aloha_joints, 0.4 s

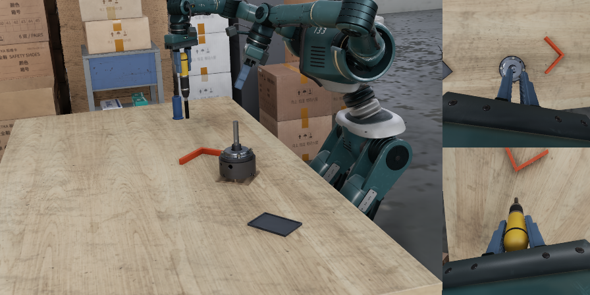R joints 114 34 -103 81 -70 94 -74, 519 -187 284, 0 0 -100, 87 50 0, 31. L joints 134 52 -113 126 -83 71 57, 421 169 292, 42 -11 -90, -26 -96 0, 14. Torso joints 343. Base. Camera 853 1742 660, -22 -92 -32, -97 25 -6
[2.338, 0.913, -1.980, 2.208, -1.452, 1.231, 0.995, 0.13, 1.995, 0.593, -1.799, 1.414, -1.227, 1.643, -1.300, 0.29, 0.343, 0.000, 0.000, 0.000]

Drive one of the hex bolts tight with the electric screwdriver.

[2.339, 0.913, -1.979, 2.208, -1.451, 1.231, 0.995, 0.13, 1.978, 0.465, -1.783, 1.371, -1.211, 1.617, -1.220, 0.14, 0.343, 0.000, 0.000, 0.000]
